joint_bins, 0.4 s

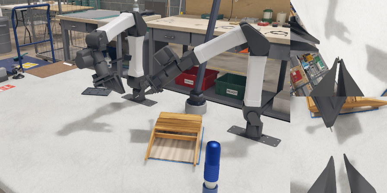R joints 1 -2 109 72 59 63, 305 -176 155, 2 52 -86, 88 40 26, 19. L joints 62 0 119 8 102 78, 269 -108 144, 54 -59 -59, -12 64 -76, 6. Camera 1151 657 618, -71 -59 -38, -64 77 -2

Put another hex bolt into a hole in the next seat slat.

99 133 128 125 141 128 49 125 132 97 191 120 147 7
